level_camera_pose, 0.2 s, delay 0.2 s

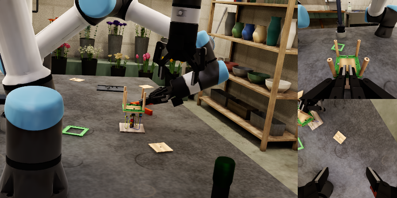R 98 190 953, 0 100 0, 91 0 -41, 85. L 24 331 1196, -89 45 -7, -8 -1 100, 6. Camera 439, 3 26 97, 100 -10 0
R524547488500600500591500459085 L506583549411545493492499600006

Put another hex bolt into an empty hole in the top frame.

L505583549411545493492499600000
